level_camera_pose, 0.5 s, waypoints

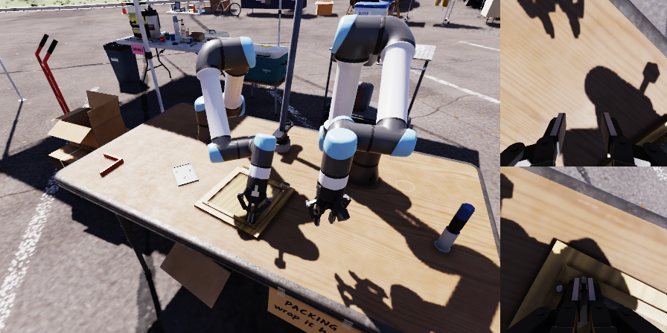R -15 721 663, -20 88 -42, -98 -16 15, 6. L 214 622 554, 0 100 0, -98 0 -19, 40. Camera 773, -2 60 80, 100 3 0
R496680416480588458402484515006 L554656389500600500402500481040

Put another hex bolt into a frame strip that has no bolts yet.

R496681415480588458402484515004
